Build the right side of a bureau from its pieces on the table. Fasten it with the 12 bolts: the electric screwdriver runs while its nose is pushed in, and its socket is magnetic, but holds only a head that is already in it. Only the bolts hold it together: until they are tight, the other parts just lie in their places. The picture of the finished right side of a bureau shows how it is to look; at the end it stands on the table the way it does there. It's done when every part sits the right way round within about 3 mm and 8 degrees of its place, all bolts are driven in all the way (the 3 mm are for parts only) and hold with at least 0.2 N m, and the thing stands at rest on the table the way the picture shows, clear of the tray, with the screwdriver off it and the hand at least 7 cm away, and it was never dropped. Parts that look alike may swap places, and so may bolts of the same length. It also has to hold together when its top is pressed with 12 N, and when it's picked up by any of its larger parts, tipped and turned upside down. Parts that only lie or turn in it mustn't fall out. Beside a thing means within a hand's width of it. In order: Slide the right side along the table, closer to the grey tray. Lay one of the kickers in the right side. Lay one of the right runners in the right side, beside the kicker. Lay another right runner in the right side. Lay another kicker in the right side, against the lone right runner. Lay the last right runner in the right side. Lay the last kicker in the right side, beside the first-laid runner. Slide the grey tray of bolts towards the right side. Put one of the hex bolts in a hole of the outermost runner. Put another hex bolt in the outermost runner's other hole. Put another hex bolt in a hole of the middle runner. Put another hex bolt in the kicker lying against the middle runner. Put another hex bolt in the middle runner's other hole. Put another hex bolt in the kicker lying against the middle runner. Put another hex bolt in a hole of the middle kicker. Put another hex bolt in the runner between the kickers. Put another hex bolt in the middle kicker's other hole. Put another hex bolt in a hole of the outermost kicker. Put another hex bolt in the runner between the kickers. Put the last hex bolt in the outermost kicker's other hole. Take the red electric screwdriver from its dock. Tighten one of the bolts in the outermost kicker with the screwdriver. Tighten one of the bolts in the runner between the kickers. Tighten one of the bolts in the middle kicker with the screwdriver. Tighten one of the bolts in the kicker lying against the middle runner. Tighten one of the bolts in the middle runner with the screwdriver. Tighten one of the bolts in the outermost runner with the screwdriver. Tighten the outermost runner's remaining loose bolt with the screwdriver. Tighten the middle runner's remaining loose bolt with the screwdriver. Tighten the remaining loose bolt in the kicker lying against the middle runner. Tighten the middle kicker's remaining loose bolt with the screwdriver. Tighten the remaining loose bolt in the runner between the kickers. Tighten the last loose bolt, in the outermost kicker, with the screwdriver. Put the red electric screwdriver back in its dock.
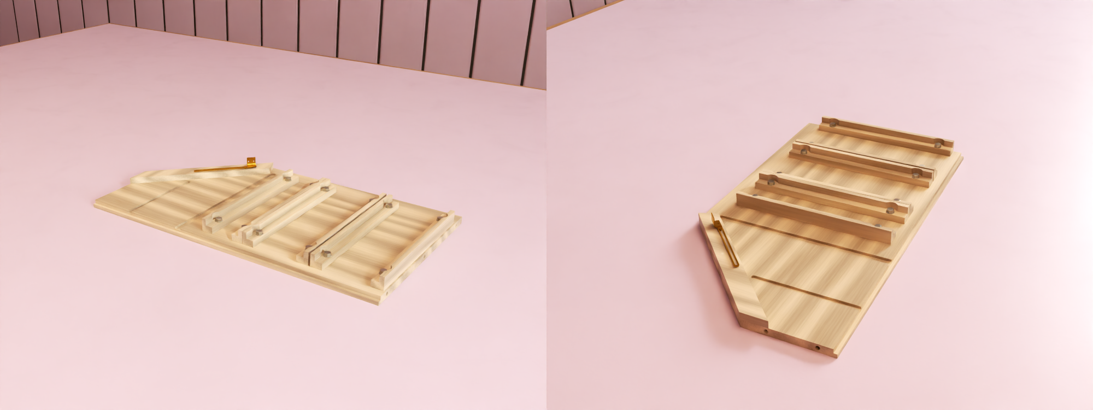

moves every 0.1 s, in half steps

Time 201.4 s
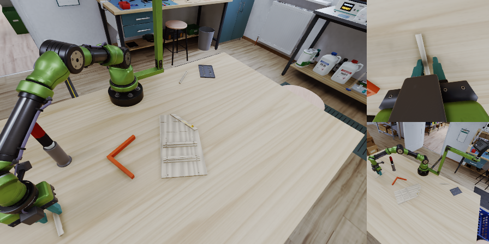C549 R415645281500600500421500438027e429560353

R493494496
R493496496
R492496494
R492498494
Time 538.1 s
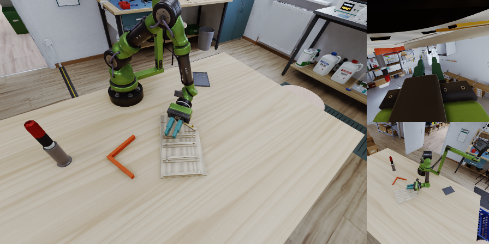C549 R500632349469532410595501468022e492540400

R563476575527452494500e441440528
R564480579528452495500
R565484581527454500500
R564490588527454502500
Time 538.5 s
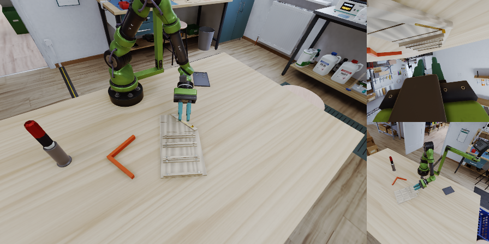C549 R514627366502550413600501503022e480529407

R561494590528454504500
R557494593526456506500
R555496594524458507500
R551498595525456509500
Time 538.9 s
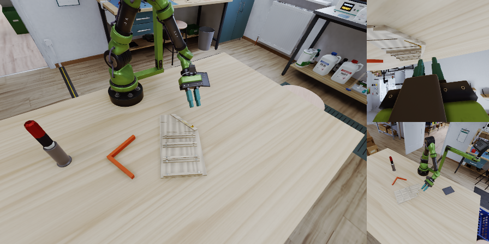C549 R527626386526566430593501536022e471523412

R547500596523456511500
R544500597522458513500
R540502597522458515500
R538504598521456518500
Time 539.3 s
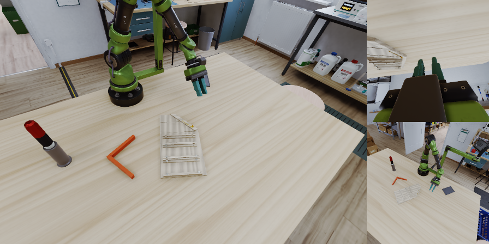C549 R536626408539579453577501564022e468522413

R536506600519456518500
R532508601517456519500e528514481
R528510602515456521500
R525512603514456523500
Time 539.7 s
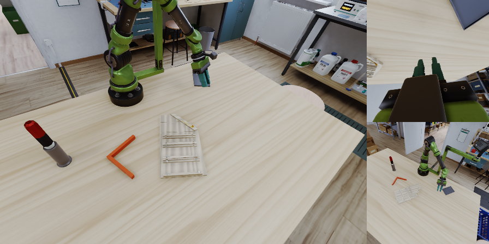C549 R543627430538589476551501586022e474525410

R522514602512454526500
R522516600510452526500
R520518600508452527500
R515522599506452527500
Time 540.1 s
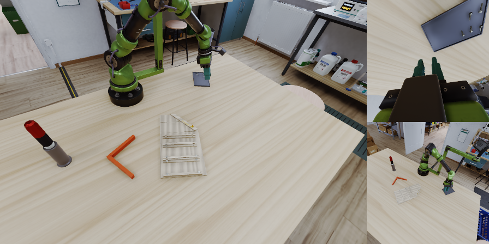C549 R548631452524597494519501598022e488534408

R515528597504452526500
R514532591500454527500
R512532584498456525500
R509530564498466519500
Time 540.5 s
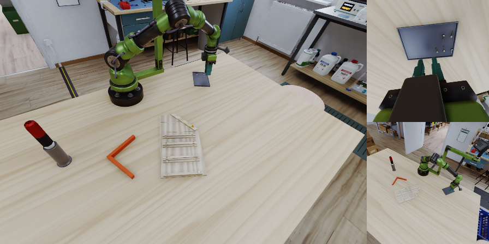C549 R551637472505600500484501599022e503549417

R506528535500480510500
R503522514501492504500
R501510504
hold
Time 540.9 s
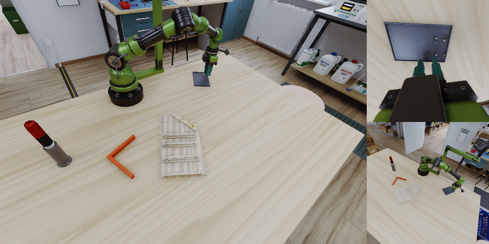C549 R551641477499600500475500597022e507554421

hold
hold
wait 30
R500502500500498498491
R499508502502498491500
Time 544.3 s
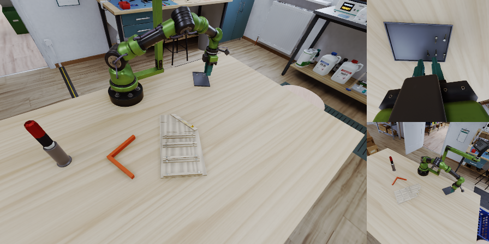C549 R551641477500600500475500597022e506554421

R498514507505500486490
R497516505504500491500
R499516502501500496500
R500514500
